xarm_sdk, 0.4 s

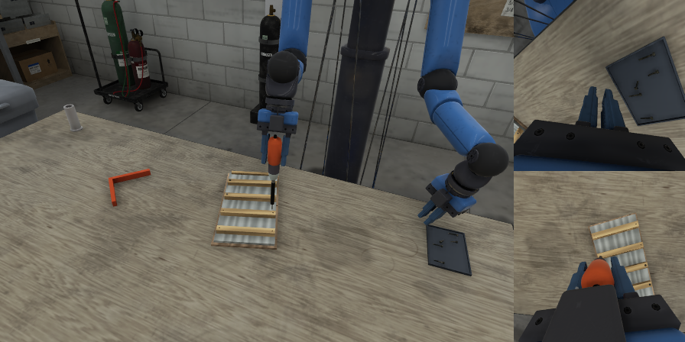R 588 -76 206, 34 7 -94, 28 -96 3, 39. L 456 318 59, -10 -28 -96, 59 76 -28, 12. Base. Camera 1239 183 665, -74 -35 -58, -43 90 1
right.set_servo_cartesian([587.6, -76.0, 206.0, 178.4, -20.6, 16.7])
right.set_gripper_position(349)
left.set_servo_cartesian([456.3, 318.3, 58.7, -163.5, 5.0, 143.6])
left.set_gripper_position(113)
base.move(0.0, 0.0, 0.0)

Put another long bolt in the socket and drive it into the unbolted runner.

right.set_servo_cartesian([587.4, -76.0, 206.9, 178.4, -20.6, 16.6])
right.set_gripper_position(10)
left.set_servo_cartesian([446.1, 360.8, 52.6, -171.3, 3.2, 110.3])
base.move(0.0, 0.1, 0.0)
